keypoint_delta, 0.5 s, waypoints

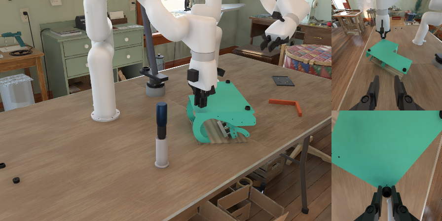R 126 440 1005, 0 100 0, 64 0 -77, 18. L 439 319 1305, -66 50 -56, -64 0 77, 31. Camera 616, 0 43 90, 100 0 0

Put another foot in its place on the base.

R499519500503499496496499505 L500500500497500503503500497
